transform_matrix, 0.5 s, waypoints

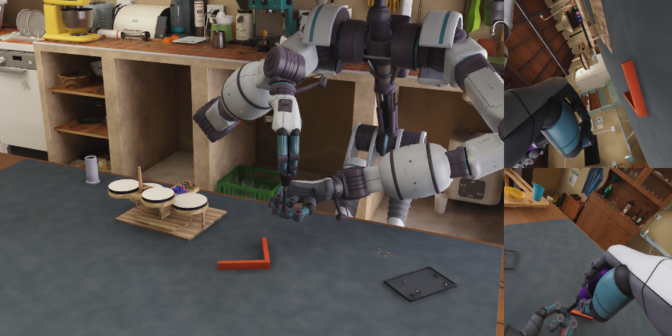R 768 -37 1026, 3 1 -100, 94 34 3, 25, tips 22 35 153, 34 79 154, 10 82 154. L 775 -44 890, 99 1 -13, -3 98 -20, 0, tips 24 -51 133, 28 -65 135, 9 -55 82. Base. Camera 2017 472 1547, -84 -41 -37, -44 90 0
right matrix: -0.342 0.939 0.029 0.768 0.940 0.342 0.011 -0.037 0.000 0.031 -1.000 1.026; gripper: 0.025; thumb: 0.022 0.035 0.153; index: 0.034 0.079 0.154; middle: 0.010 0.082 0.154
left matrix: -0.128 -0.032 0.991 0.775 -0.203 0.979 0.006 -0.044 -0.971 -0.200 -0.131 0.890; gripper: 0.000; thumb: 0.024 -0.051 0.133; index: 0.028 -0.065 0.135; middle: 0.009 -0.055 0.082
base: 0.000 0.000 0.000

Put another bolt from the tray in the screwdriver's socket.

right matrix: -0.342 0.939 0.030 0.767 0.940 0.342 0.012 -0.036 0.001 0.032 -0.999 1.052; gripper: 0.010; thumb: 0.024 0.061 0.144; index: 0.032 0.069 0.151; middle: 0.009 0.066 0.147
left matrix: -0.129 -0.033 0.991 0.775 -0.203 0.979 0.006 -0.044 -0.971 -0.200 -0.133 0.889; thumb: 0.025 -0.054 0.131; index: 0.029 -0.062 0.134; middle: 0.009 -0.055 0.080
